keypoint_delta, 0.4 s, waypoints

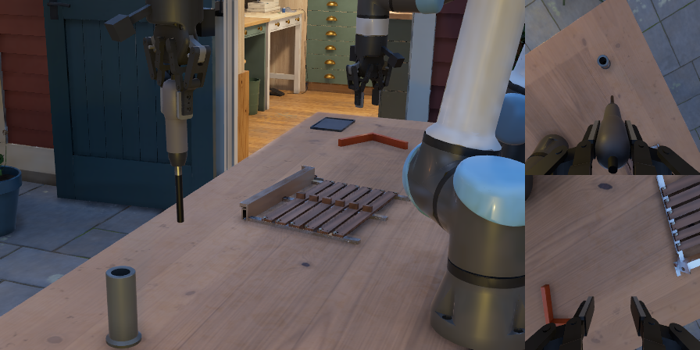R 258 342 1757, -1 100 -1, -79 -1 -62, 50. L -114 198 991, 0 100 0, -62 0 78, 34. Camera 513, 0 29 96, 100 -1 0

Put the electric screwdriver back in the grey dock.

R500500500500500500500500500 L435509415502500487498500509
